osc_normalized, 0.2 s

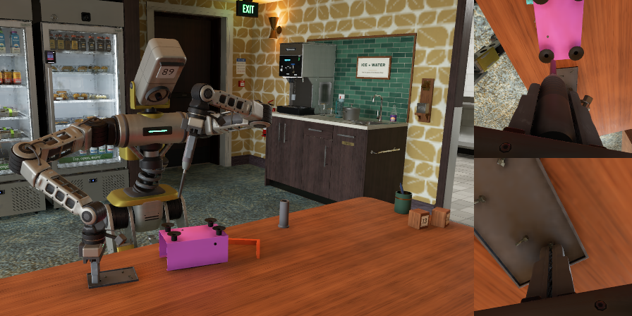R 400 -325 775, 0 -1 -100, 91 -42 0, 2. L 371 5 1130, 1 -26 -97, 89 -44 13, 32. Base. Camera 1692 -629 1411, -83 52 -20, 53 85 2

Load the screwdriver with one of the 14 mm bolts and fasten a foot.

[0.000, 0.001, 0.003, 0.000, 0.000, 0.000, 1.00, 0.000, 0.000, 0.000, 0.000, 0.000, 0.000, 0.60, 0.000, 0.000, 0.000]
